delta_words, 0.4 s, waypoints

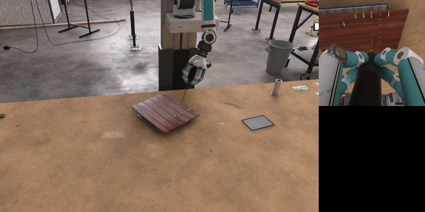R 167 666 1222, -37 88 -31, -24 -41 -88, 26, tips 0 -22 145, 18 -6 144, 10 16 144, -14 17 145, -23 -8 145. Base. Camera 864, 0 56 83, 100 0 0

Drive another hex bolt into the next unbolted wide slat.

R right 20 down 8 away 26 tipaway 10 ccw 31 tipleft 19 close 15t499522486i478504487m482481483r517474479l533507477 B500500500
